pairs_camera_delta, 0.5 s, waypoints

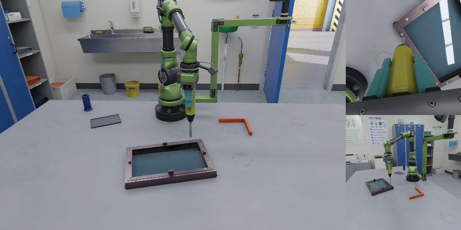R 66 -49 929, 4 89 45, -27 44 -86, 34. Camera 581, -4 -89 -45

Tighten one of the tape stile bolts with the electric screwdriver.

position x=+9 y=+2 z=+1 rotation rx=-0.2 ry=+0.0 rz=-0.1 grip=-33
